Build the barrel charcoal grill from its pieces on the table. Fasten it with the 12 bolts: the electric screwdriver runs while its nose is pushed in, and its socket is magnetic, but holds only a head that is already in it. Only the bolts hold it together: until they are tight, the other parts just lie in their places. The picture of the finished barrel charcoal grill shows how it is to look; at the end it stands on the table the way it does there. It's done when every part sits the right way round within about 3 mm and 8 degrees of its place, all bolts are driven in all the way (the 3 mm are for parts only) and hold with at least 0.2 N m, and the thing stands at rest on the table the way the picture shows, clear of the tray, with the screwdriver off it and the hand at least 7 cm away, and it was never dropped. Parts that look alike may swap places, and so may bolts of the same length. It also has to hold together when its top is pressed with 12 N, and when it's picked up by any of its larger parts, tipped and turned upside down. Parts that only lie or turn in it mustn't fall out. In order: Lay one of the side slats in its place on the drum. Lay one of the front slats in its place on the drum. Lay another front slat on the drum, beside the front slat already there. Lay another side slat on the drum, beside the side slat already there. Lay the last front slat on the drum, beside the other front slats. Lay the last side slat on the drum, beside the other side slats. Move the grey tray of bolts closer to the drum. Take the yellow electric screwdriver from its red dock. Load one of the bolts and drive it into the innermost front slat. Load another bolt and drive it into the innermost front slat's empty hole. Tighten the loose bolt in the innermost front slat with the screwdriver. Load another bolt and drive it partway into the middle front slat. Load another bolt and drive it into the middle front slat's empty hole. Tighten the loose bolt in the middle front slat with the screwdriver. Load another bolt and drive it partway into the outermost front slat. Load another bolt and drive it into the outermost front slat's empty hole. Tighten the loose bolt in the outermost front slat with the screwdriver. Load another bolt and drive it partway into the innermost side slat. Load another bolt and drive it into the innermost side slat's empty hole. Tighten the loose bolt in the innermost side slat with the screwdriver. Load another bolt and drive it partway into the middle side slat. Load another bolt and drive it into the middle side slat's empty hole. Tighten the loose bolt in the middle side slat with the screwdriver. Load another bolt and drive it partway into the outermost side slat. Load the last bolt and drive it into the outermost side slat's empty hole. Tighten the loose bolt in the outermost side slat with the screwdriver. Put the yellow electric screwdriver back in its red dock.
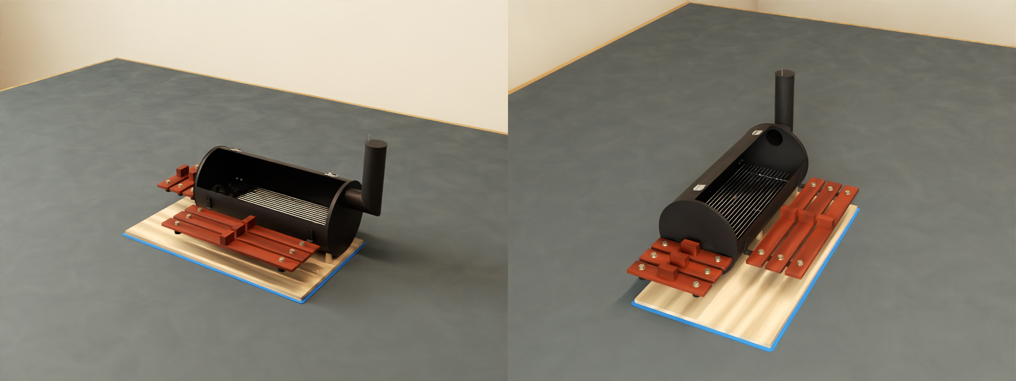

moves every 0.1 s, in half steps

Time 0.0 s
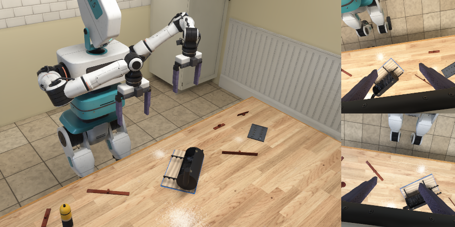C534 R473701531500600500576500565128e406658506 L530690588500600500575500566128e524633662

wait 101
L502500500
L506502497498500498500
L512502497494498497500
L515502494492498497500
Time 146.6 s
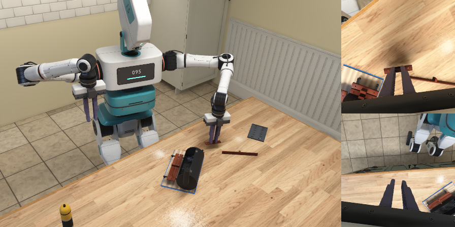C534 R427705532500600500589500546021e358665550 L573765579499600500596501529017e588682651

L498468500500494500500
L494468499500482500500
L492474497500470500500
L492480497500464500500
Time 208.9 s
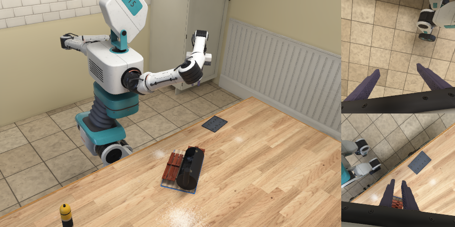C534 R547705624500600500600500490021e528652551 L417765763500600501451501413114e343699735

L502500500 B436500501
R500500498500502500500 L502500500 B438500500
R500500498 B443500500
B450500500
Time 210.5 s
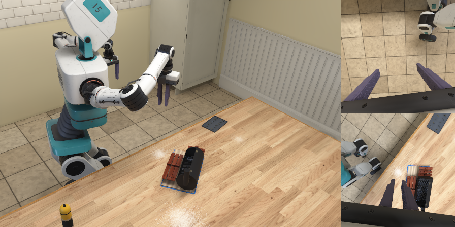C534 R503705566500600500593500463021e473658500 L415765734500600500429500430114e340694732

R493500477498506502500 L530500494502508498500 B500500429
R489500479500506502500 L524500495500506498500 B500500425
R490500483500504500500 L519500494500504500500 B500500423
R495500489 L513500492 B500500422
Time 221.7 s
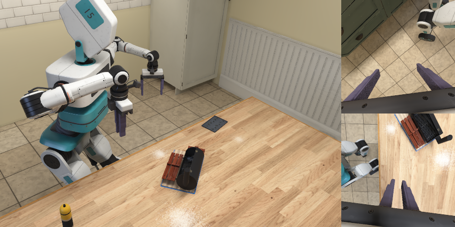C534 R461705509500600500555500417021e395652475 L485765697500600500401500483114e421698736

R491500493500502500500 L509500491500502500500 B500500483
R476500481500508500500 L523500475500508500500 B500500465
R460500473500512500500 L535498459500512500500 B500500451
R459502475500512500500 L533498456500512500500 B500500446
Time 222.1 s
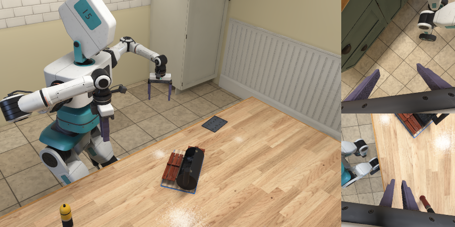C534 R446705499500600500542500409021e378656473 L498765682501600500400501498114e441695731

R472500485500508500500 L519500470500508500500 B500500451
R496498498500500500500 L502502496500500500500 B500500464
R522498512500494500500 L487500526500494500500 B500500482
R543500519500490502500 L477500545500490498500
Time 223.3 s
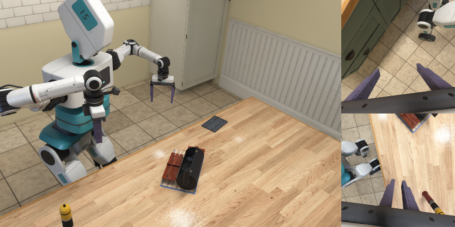C534 R440705496500600500537500407021e369652477 L502765675501600500400501504114e447698727

hold
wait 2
R500496500
R500484496
R498474486500502500509
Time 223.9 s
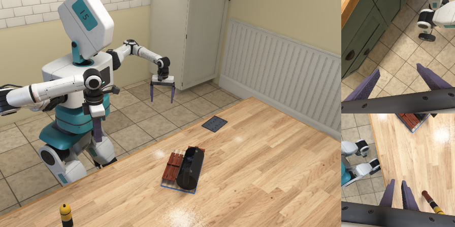C534 R440702495500600500537500407021e369652477 L502765675501600500400501504114e447698727

R490482453500508500500
R482498416500514500517
R478512398500516500500e472530487
R478520398498518500526
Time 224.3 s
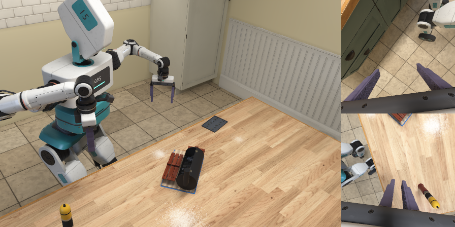C534 R436702480500600501528501404021e365656475 L502765675501600500400501504114e447698727

R478520400498518502500
R478520400498516502509
R478520400498516500500
R478522400498518500509e496512497
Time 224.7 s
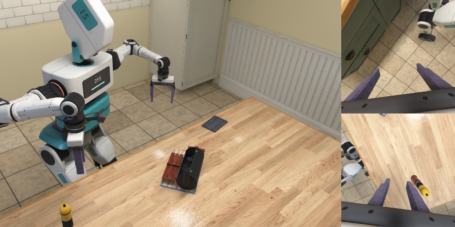C534 R431707456500600501514501401059e362662473 L502765675501600500400501504114e447698727

R480522400498518500500
R480522400496518500508
R480522400496516500500
R482518403498516500504
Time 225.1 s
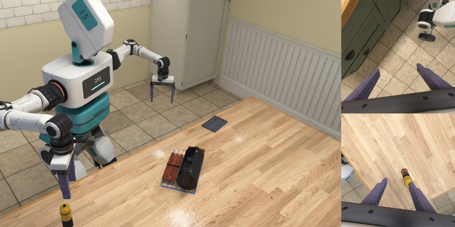C534 R426712434500600501501501400072e364664472 L502765675501600500400501504114e447698727

R485514421498514500500
R489510443496510500500
R494504470
R499500490
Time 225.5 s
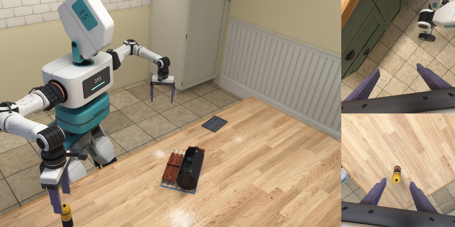C534 R423713424499600500495500400072e368664471 L502765675501600500400501504114e447698727

hold
hold
hold
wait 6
R500510504
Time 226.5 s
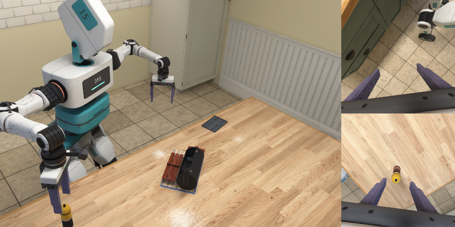C534 R424713424499600499495499400072e368664471 L502765675501600500400501504114e447698727

R501524510500500500496
R499542510
R501556506500500500488
R500566502e487534491
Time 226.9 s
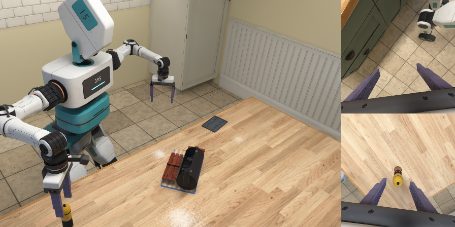C534 R424722426499600499495499400072e365668471 L502765675501600500400501504114e447698727

R500568502502500500484
R500568502
R502566502500500500486
R502556500
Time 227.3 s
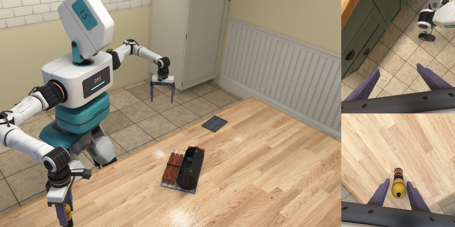C534 R424737426499600500495500400052e363674469 L502765675501600500400501504114e447698727

R502546498
R500528498
R500510500
hold
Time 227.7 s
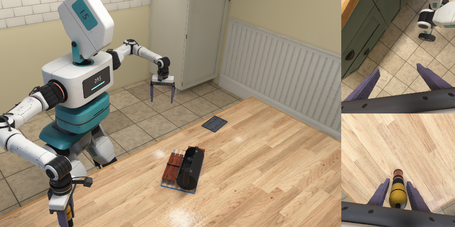C534 R424744426499600500495500400052e363676469 L502765675501600500400501504114e447698727

R500500500500500498460
R500500500500500500460
R500498500500500500460
hold
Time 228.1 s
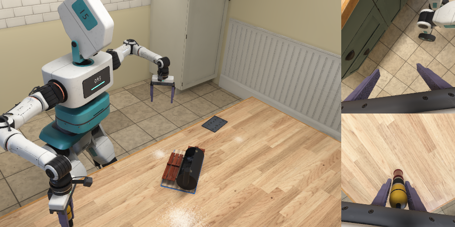C534 R424744426499600500495500400036e363676469 L502765675501600500400501504114e447698727

R500500502500500500490
R500500502500500500490
R500500502502500500490
hold
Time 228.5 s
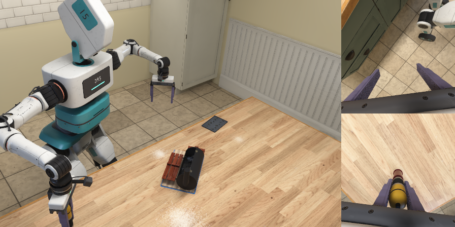C534 R424743426499600499495499400036e363676469 L502765675501600500400501504114e447698727

hold
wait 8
R500496502
R502482502
R502464502 L500500500
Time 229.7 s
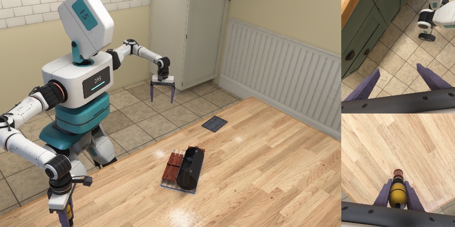C534 R424743426499600500495500400036e363676469 L502765675501600500400501504114e447698727

R500444500
R500432498
R500432498
R502436500
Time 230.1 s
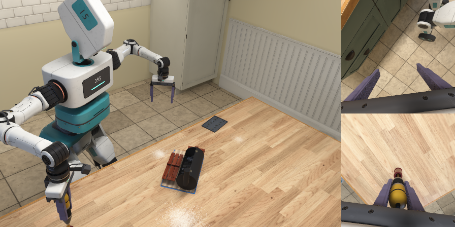C534 R424728425499600500495500400036e364672469 L502765675501600500400501504114e447698727

R502436500
R500436500
R500446500
R500460502
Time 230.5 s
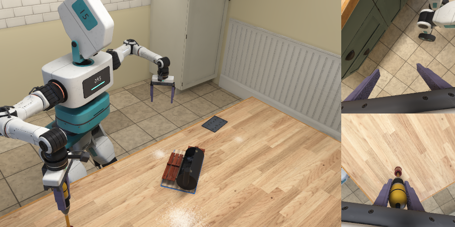C534 R424717425499600500495500400036e367668470 L502765675501600500400501504114e447698727

R500478502
hold
hold
hold
R500498500
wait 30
R500496500
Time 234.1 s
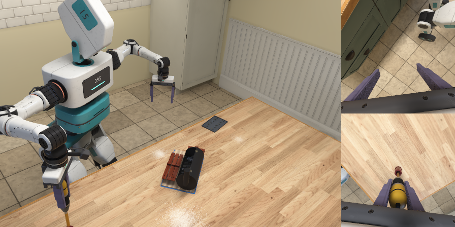C534 R424714425499600500495500400036e368667470 L502765675501600500400501504114e447698727

R498482500
R498464502
R497444504
R497432506
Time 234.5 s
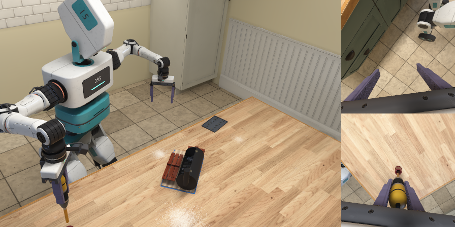C534 R424709426499600500495500400036e369665471 L502765675501600500400501504114e447698727

R495422509
R493416511
R495428509e518458518
R499450506e514460518
